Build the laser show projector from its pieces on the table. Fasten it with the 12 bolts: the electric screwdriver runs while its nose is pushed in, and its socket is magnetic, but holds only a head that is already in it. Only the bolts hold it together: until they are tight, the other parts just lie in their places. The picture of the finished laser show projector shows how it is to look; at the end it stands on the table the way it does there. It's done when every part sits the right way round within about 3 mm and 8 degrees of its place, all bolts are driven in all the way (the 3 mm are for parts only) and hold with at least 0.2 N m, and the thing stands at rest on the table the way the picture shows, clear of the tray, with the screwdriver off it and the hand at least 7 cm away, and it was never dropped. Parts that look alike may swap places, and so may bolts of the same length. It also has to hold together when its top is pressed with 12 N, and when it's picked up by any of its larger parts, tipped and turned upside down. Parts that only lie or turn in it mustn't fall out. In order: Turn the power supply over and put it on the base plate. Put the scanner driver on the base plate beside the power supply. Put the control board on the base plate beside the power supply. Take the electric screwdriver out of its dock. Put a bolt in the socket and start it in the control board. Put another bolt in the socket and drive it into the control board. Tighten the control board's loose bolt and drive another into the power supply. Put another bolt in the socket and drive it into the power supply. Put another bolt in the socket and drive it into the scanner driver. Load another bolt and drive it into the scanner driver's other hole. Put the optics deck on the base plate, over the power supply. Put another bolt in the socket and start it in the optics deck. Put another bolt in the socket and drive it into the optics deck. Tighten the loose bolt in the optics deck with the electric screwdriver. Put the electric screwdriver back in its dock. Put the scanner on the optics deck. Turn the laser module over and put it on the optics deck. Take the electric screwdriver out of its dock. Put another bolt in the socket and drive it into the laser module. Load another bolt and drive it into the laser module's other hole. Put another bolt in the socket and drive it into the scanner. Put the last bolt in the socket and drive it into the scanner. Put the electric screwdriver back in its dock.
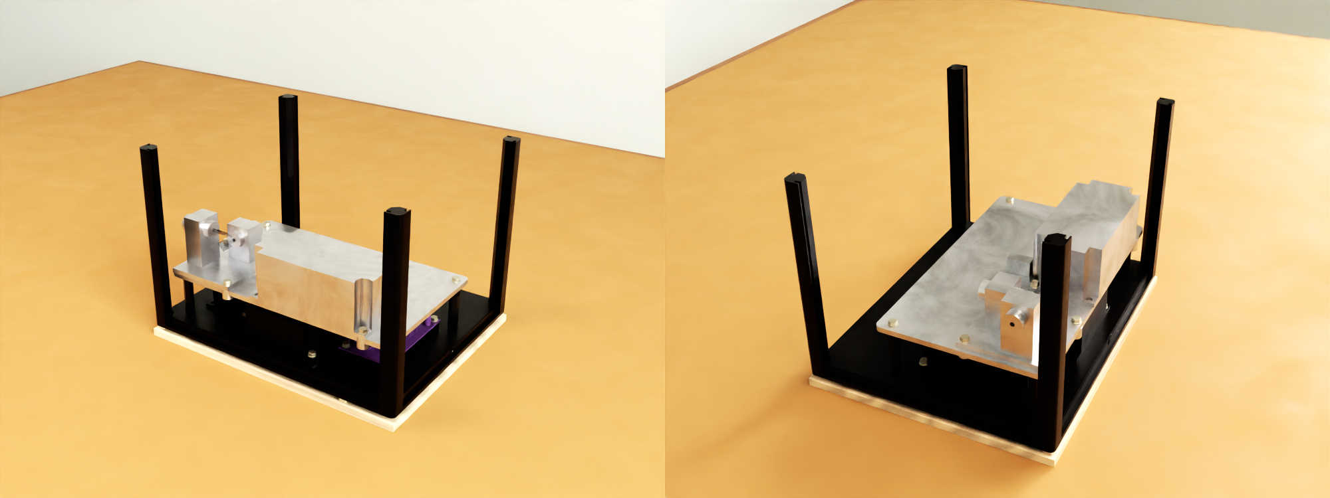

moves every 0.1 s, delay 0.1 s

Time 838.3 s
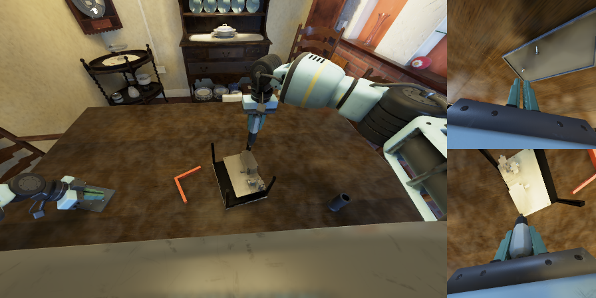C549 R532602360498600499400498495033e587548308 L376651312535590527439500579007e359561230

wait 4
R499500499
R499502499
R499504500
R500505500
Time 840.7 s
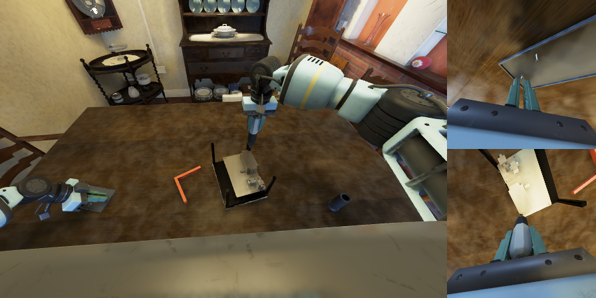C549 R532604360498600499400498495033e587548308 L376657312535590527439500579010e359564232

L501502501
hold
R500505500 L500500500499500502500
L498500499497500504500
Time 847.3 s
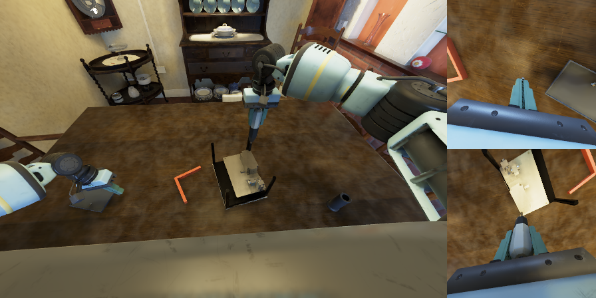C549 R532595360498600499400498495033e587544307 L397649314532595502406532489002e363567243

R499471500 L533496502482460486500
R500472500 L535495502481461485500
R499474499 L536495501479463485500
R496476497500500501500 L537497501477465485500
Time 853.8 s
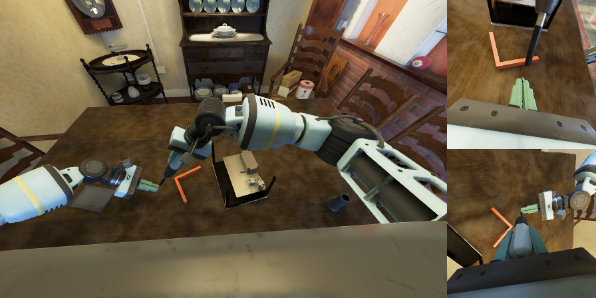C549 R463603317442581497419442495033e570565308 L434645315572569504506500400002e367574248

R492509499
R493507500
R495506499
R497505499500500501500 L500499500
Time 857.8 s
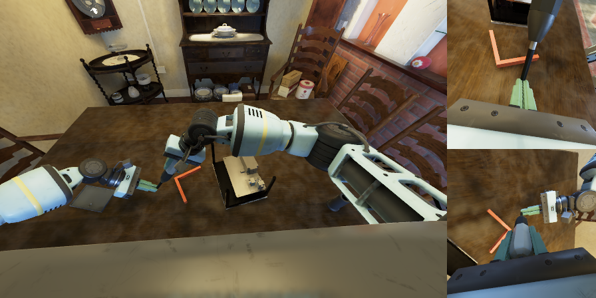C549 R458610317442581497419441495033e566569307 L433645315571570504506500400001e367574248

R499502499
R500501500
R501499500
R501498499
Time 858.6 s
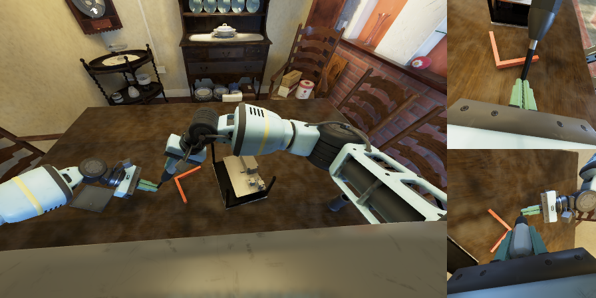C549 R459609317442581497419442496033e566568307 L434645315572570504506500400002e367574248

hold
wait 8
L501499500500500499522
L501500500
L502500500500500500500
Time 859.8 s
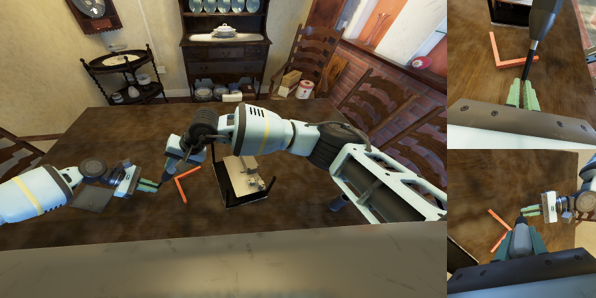C549 R459609317442581497419442496033e566568307 L434645315572569504506500400017e367574248

hold
hold
hold
hold
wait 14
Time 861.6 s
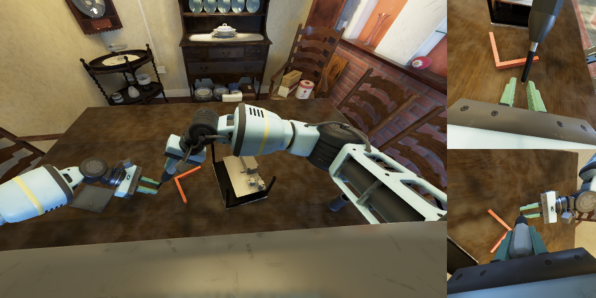C549 R459609317442581497419442496033e566568307 L434645315572569504506500400024e367574248

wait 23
R501498500 L499501500
R501497500 L499502500
R503494500 L497503500499500500497
R506492500500500500500 L492505499498499502507
R511490501500500499500 L485507497495497505504
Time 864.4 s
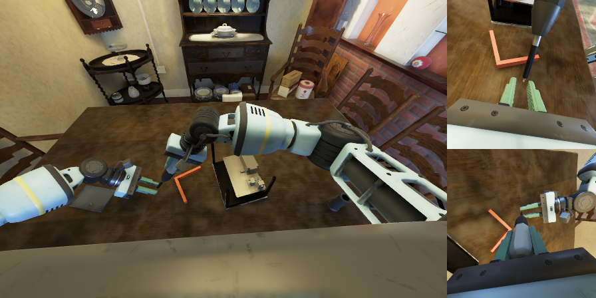C549 R460607317442581497419442496033e567568307 L433646315572570504506499400021e367574248

R516488502500500498500 L476508495491495508500
R522485502500500497500 L468508494487493511505
R528485503500500496500 L459507492484490515500
R533485504501500495500 L452505492482487520496
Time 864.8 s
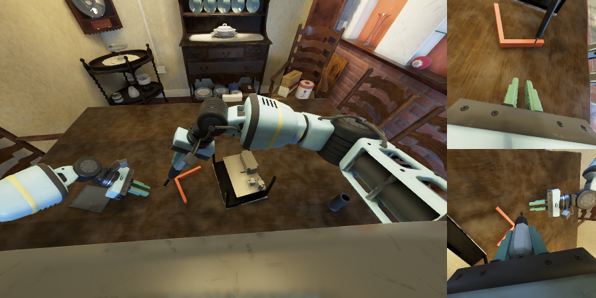C549 R468602317445584497416445495033e572564308 L422649313562579498516485402015e366572248

R537487505501500493500 L447504491480484523500e497484506
R540488506500500492500 L446502491480482525500
R541489507500500492500 L443499490481481528500
R540489507501500492500 L444498489482481529497
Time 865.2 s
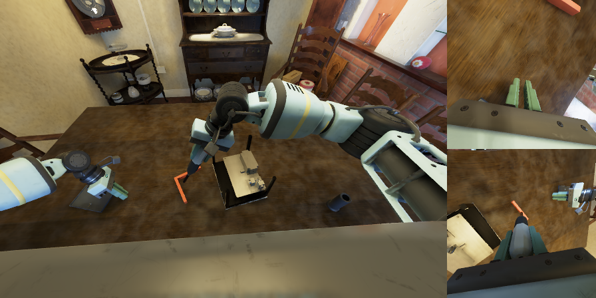C549 R484597320455589497411455495033e582558308 L398650309533593485548469418011e365566249

R539489505501500491500 L445499491485481529505
R539488504500500491500 L447501492488482528500
R538489505500500491500 L452501492490484526500
R538491506501500491500e519484494 L459502492493487522500e505499510
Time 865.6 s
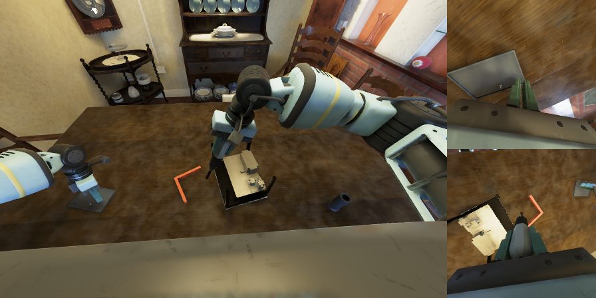C549 R501592322467595498406467495033e591552306 L375650305500595469579481442006e366564253

R538491505501500492500 L469502494495490518500
R539490505500500492500 L478501495497493513500
R540491505500500491500 L487502496498496508500
R538491506501500491500 L493502497499498504500
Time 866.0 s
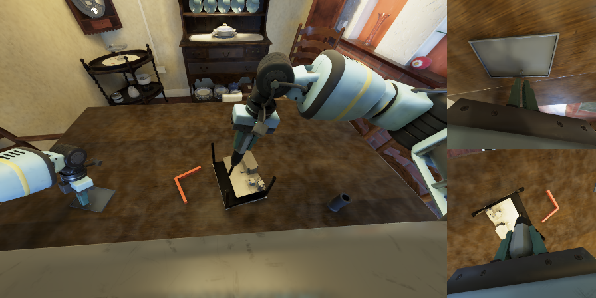C549 R518589324480598499402480494033e600547303 L363651302483591461589497454006e367564256

R536493506501500492500
R533496506500500492500
R529498507500500493500
R523500506500500495500
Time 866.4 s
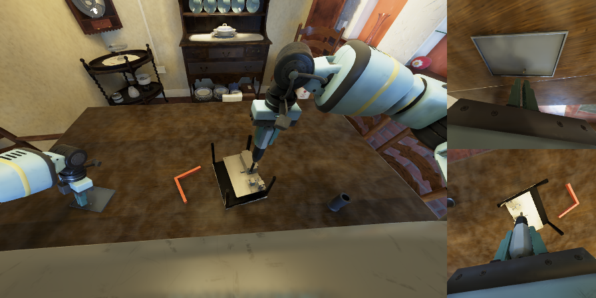C549 R533587327492600499400492494033e607544300 L361651302481590460589499455006e368564256

R517502504500500496500
R512503502501500497500
R507503501
R502503501500500499500
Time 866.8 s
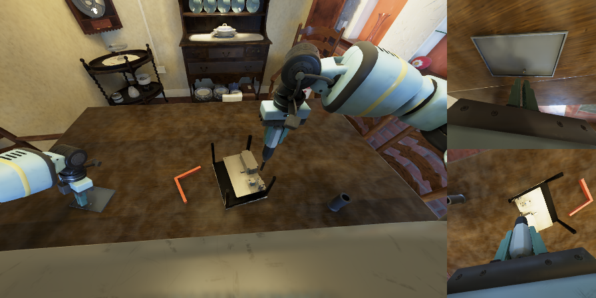C549 R540588329498600500400498494033e610543298 L362651302481590460589499455006e368564256

hold
hold
hold
hold
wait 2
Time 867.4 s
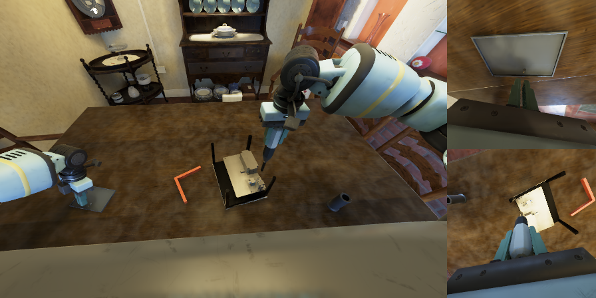C549 R540589329498600500400498494033e610544298 L362651302481590461589499455006e368564256

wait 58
R501500500
R501501500
R500503500
R500504500
R500504500
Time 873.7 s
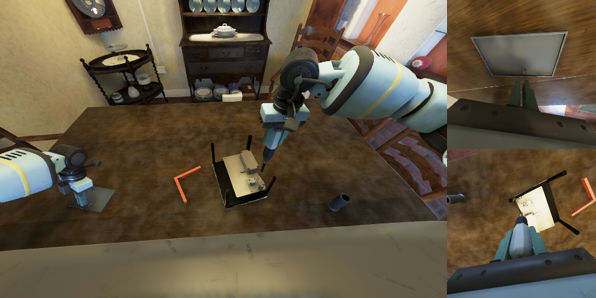C549 R540590329498600500400498494033e610544298 L362651302481590461589499455006e368564256

R500504500
R500504500e500499500
R500504500
R500503500
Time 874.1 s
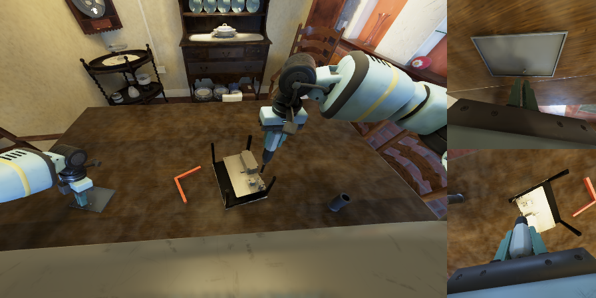C549 R541593329498600500400498494033e610545297 L362651302481590460589499455006e368564256

R501503499
R501504499
R500504500
R500504500
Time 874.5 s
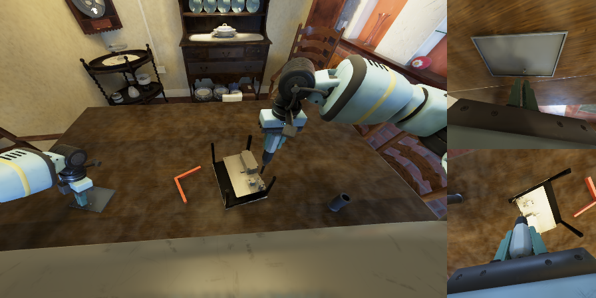C549 R541595329498600500400498494033e611546297 L362651302481590461589499455006e368564256

R500504500
R501504500
R500504500
R499504500
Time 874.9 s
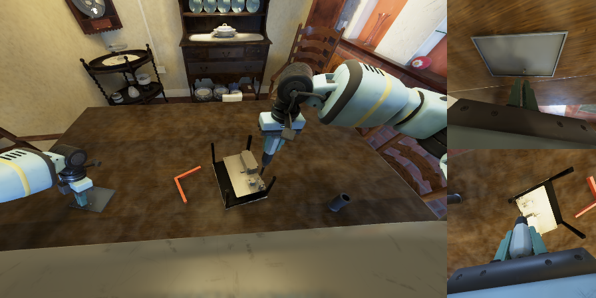C549 R541597329498600500400498494033e611547297 L362651302481590461589499455006e368564256

R499504500
R500504499
R500504499
R500504499
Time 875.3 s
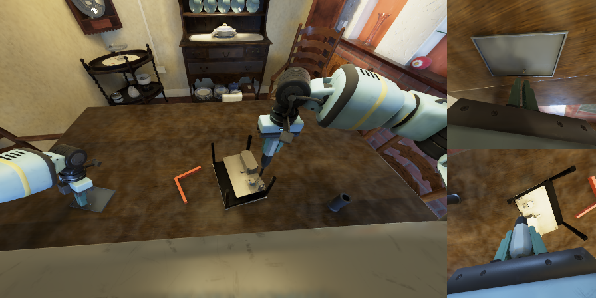C549 R541600329498600500400498494033e611548297 L362651302481590460589499455006e368564256

R500504499
R500499500
hold
hold
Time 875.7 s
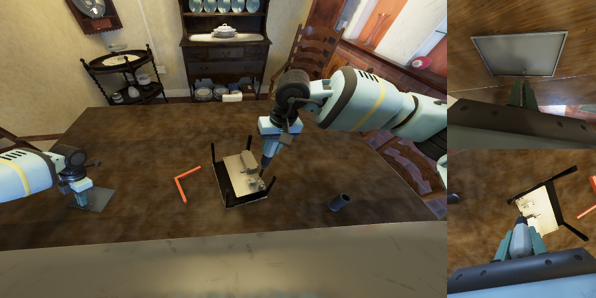C549 R541600329498600500400498494033e611549297 L362651302481590460589499455006e368564256

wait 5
R499498500
R499497500
R499497501
R500498501
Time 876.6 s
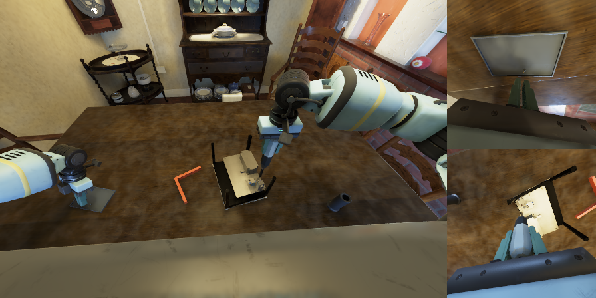C549 R541600329498600500400498494033e610548297 L362651302481590460589499455006e368564256

R501500501
R501502500
R500503500
R500503500
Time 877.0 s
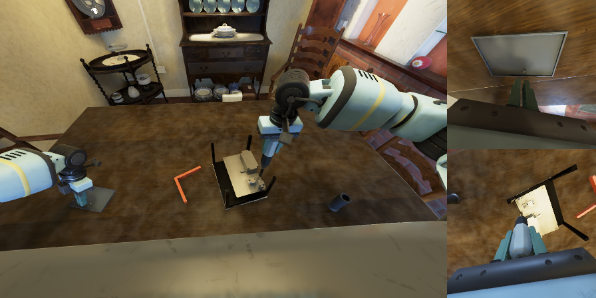C549 R541601329498600500400498494033e611549297 L362651302481590461589499455006e368564256

R499504500
R499504500
R500499500
hold
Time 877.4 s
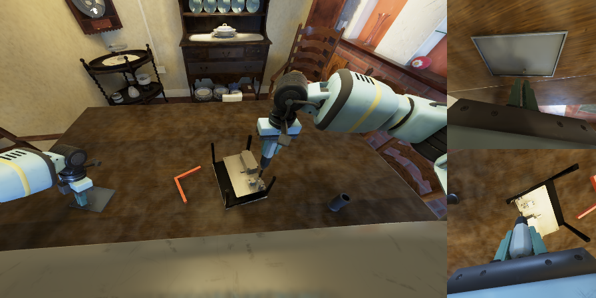C549 R541602330498600500400498494033e610550297 L362651302481590461589499455006e368564256

hold
hold
R500499500
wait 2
R500500500
R500502500
R500504500
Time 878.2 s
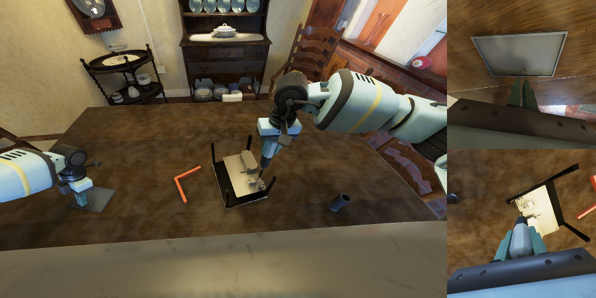C549 R541602329498600500400498494033e610550297 L362651302481590461589499455006e368564256

hold
R500504501
hold
hold
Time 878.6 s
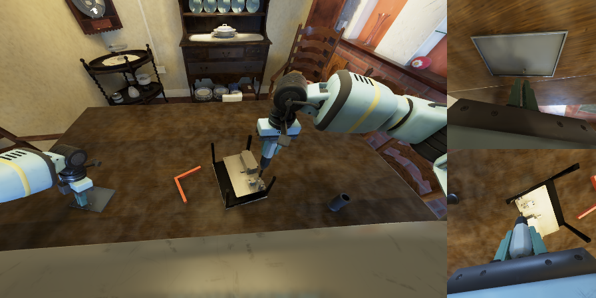C549 R541603330498600500400498494033e610550297 L362651302481590461589499455006e368564256

R500503500
hold
hold
hold
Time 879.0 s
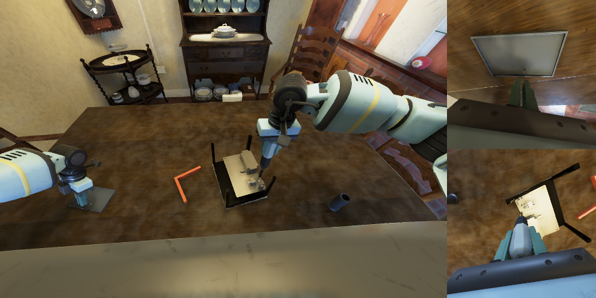C549 R541603330498600500400498494033e610550297 L362651302481590461589499455006e368564256

Re500511499
R500504500 L500502500
L500506500
L500509500
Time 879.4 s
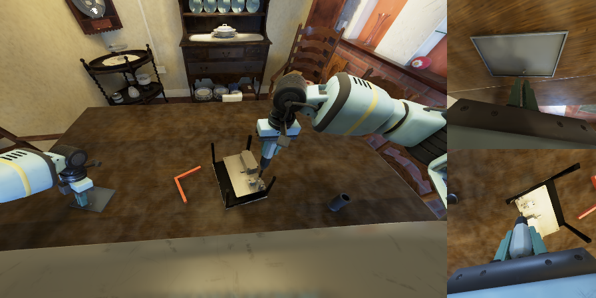C549 R541603330498600500400498494033e610553297 L362652302481590461589499455006e368564257

R500504500 L500511500
L500511500
R501504500 L500510500500500500504
R501504500 L500507500500500500504
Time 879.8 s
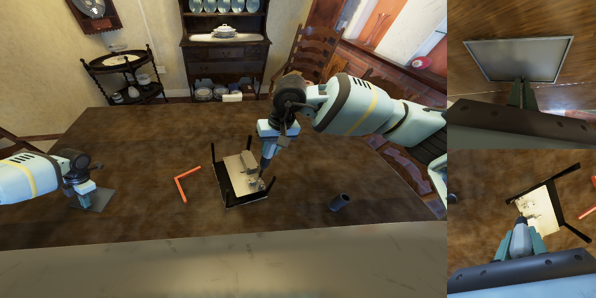C549 R541603330499600500400499494033e610553297 L362657302481590460589499455006e369567258

R500505500 L500503500500500500497
L500501501
L500500501501500500500
L501500502502500499500
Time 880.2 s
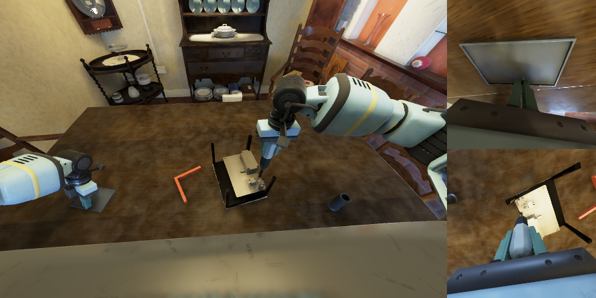C549 R541604330498600500400498494033e610553297 L362658302481590460589499455005e370568258

L501500503504500498500
L501501503507500496500
R500505500 L501501503509500495500
L501501503511500495500
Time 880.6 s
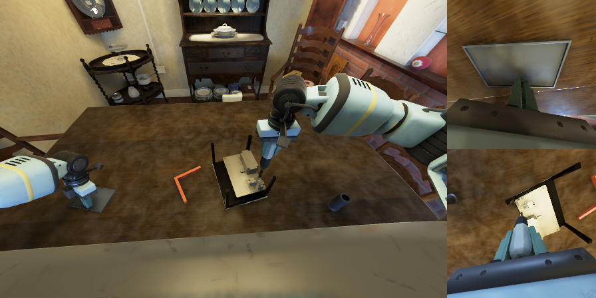C549 R541604330498600500400498494033e610553297 L362658303485594468589499455005e368567256

L502501503513500494500
L501502502514500493500
L501502502515500492500
L501502501513500493500
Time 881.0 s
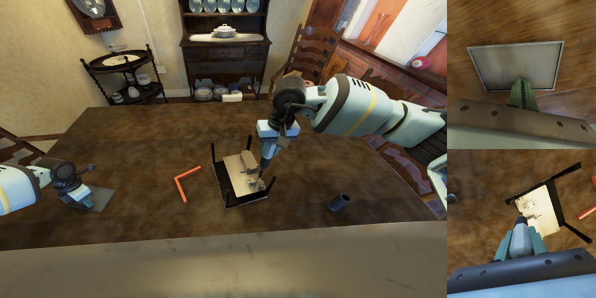C549 R541604330499600500400499494033e610553297 L363659304494599487589499455005e364564247

L500502501510500495500
R501505501 L500501501506500497500
hold
hold
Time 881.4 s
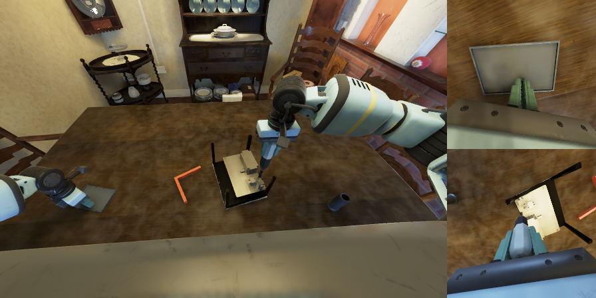C549 R541604330498600500400498494033e610553297 L363660304501600500589499455005e361562240

R500504500 L500500500500500500495
hold
R500505500
hold
